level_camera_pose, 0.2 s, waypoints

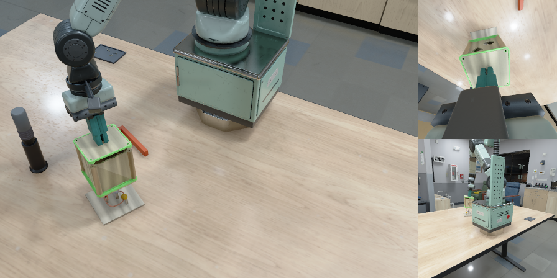R -229 673 694, 9 99 -12, 83 0 56, 4. Camera 893, 1 70 72, 100 -1 0
R443668423509599488583500556004

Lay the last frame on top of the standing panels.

R443669423508599488583500556000
